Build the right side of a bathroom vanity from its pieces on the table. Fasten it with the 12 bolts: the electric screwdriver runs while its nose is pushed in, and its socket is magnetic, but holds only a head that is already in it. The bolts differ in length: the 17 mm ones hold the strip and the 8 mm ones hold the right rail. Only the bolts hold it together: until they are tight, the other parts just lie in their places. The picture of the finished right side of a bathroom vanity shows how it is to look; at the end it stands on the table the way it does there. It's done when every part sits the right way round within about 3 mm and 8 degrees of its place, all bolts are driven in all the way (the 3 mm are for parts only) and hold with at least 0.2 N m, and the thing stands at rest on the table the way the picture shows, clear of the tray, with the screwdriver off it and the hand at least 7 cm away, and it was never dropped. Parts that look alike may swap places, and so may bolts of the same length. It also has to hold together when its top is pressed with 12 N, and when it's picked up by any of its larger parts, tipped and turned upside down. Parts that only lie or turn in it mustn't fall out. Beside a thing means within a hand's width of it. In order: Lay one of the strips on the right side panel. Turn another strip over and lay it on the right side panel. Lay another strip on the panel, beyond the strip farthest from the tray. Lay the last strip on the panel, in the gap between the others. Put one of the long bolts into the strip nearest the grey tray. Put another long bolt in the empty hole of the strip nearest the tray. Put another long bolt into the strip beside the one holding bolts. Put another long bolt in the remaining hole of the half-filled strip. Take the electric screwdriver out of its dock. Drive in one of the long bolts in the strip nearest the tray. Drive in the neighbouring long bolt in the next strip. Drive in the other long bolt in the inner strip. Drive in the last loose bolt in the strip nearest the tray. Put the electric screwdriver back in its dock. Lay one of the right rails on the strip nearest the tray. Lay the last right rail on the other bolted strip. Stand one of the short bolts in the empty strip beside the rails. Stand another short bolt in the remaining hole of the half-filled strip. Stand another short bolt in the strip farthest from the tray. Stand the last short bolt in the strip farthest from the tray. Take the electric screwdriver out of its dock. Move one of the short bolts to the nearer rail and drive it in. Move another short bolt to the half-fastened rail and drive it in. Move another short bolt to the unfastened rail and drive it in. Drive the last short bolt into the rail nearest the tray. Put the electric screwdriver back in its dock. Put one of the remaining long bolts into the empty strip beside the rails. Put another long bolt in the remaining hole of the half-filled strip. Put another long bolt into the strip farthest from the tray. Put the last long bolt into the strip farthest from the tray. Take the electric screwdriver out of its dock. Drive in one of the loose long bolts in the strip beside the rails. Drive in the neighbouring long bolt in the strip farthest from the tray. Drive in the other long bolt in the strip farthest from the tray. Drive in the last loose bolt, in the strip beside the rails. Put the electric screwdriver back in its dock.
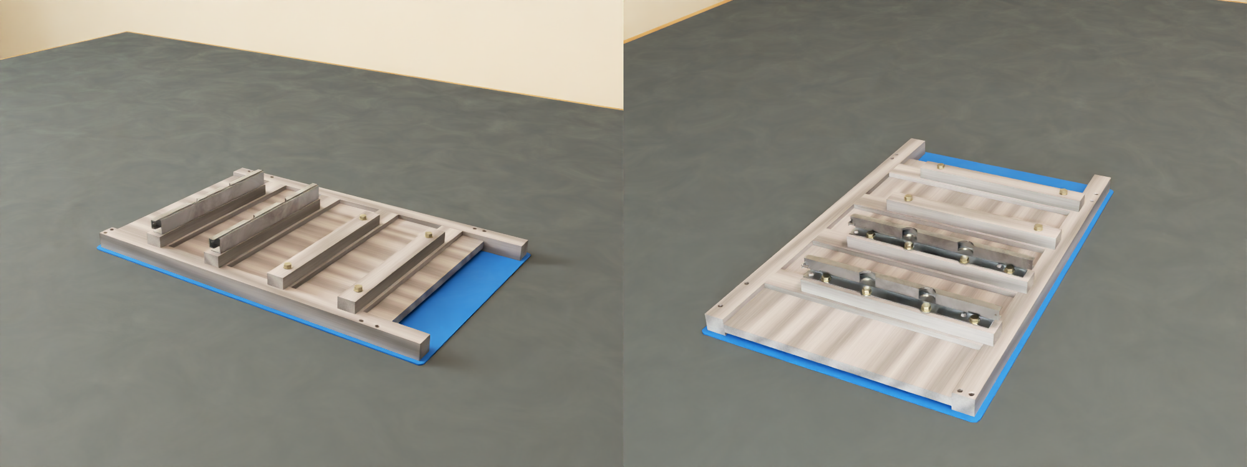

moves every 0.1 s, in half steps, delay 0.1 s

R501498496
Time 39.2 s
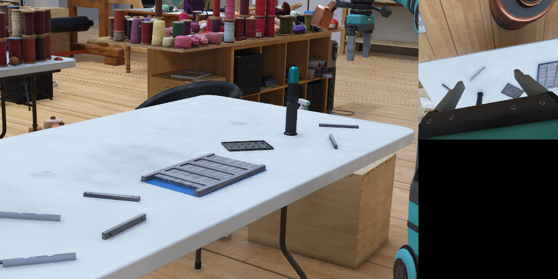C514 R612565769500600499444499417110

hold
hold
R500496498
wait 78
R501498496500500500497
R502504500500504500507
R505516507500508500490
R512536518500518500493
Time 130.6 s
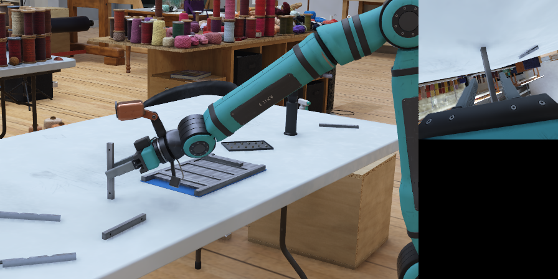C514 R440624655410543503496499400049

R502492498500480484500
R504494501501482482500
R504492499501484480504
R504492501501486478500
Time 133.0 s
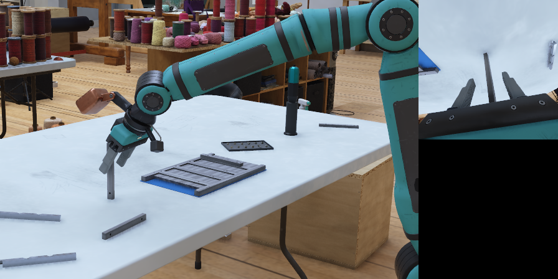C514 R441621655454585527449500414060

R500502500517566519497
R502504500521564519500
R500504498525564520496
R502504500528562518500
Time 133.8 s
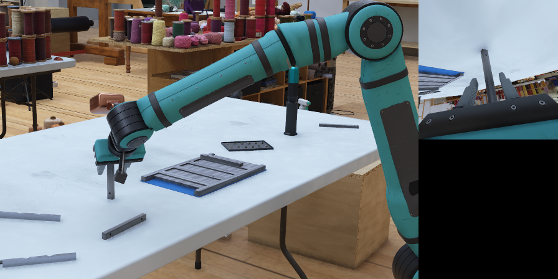C514 R441622655474564572406500466043

R502506500532564505497
R502506498530566502500
R504504499527566498497
R504504499523564497500
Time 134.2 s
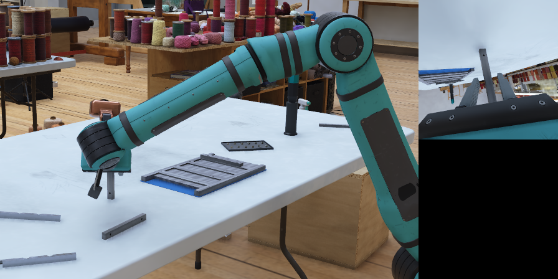C514 R441623655500550586400499500037

R504502499517560494500
R502502498513550496500
R502500498509538495500
hold
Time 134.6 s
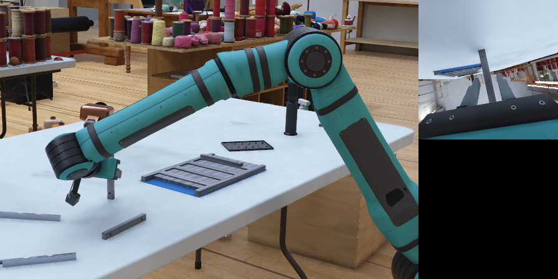C514 R441624655527542587405499530037

R504498501502512498503
hold
R504498501500502500496
hold
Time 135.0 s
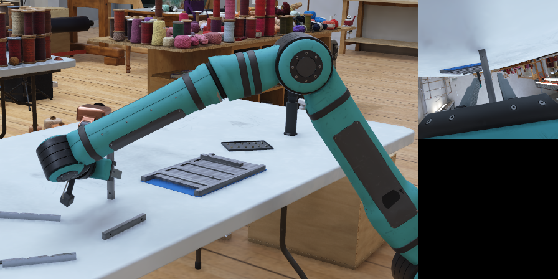C514 R441624655533540585407500537039

hold
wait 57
R502496500500500500464
hold
hold
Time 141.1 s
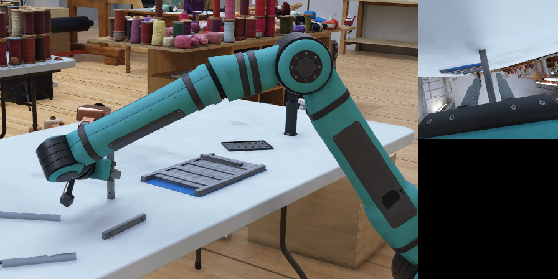C514 R441624655534540585407500537030

hold
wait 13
R505486505498498502500
R509472509493494503500
R523470526481484505500
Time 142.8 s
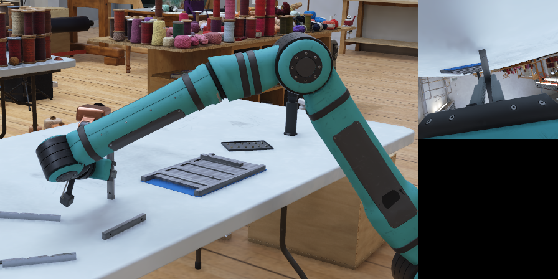C514 R441624655533540585407500537013

R538476544464470511500
R553490562450458513500
R563496570439450515500
R568502573432444510500
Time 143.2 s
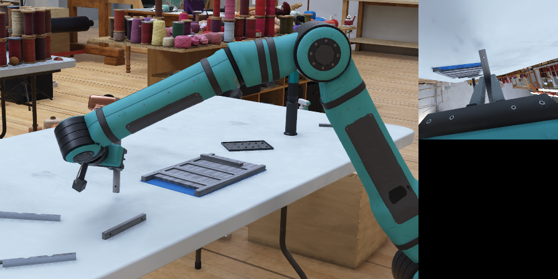C514 R446621661522554582403501525013

R570504573430442508500
R574504572429442502500
R577500570430442498500
R579498570430444492500
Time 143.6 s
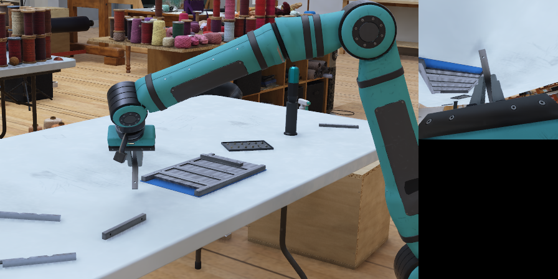C514 R456623672499581559400503494013

R581496568431444488500
R583494569434444480500
R585492569435442474500
R587490571438442469500
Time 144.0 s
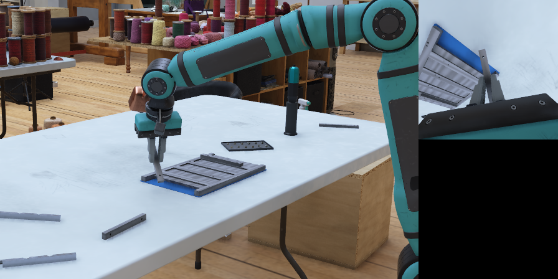C514 R468623683493597523407502464013

R590490574438442465500
R592496572443444459500
R592506572448446456500
R578524562459454460500
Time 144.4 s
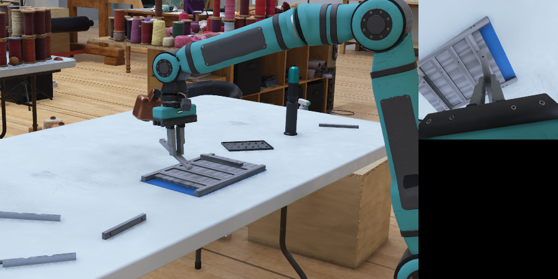C514 R482622694509599490423501437013

R558542547470466469500
R536550528481478479500
R522548513
R511534506
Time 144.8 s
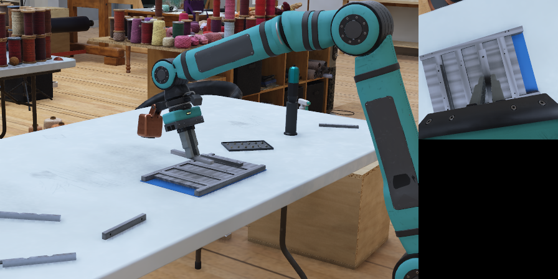C514 R492627703530592475438499422013

R506518503
hold
hold
hold
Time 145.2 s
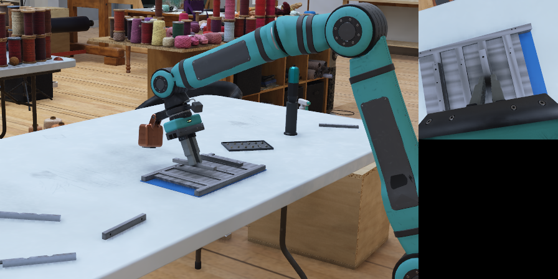C514 R493632704533591474440499420013

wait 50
R502500498
R502504498
R502506498502500502500
R500508498
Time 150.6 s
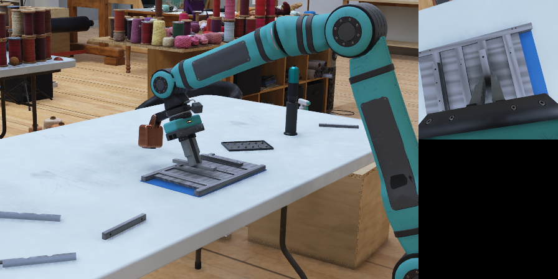C514 R493632704533591475440500420013

R502508498
R502510498502500502500
R502508498
R502506498
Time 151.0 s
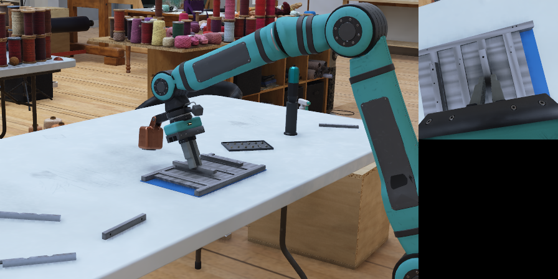C514 R493634703532591475440500420013

R502504498
R500506500
hold
hold
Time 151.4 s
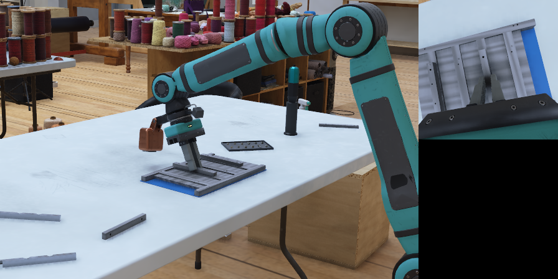C514 R493635703532592476440500420013

hold
R502498500
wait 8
R502498498500500500514
R502498498500500500513
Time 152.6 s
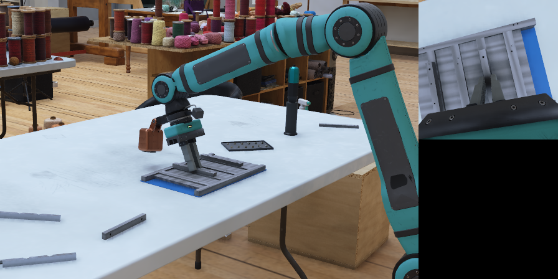C514 R493636703532592476440499420013

hold
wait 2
R502492500
R502482500
R502472500
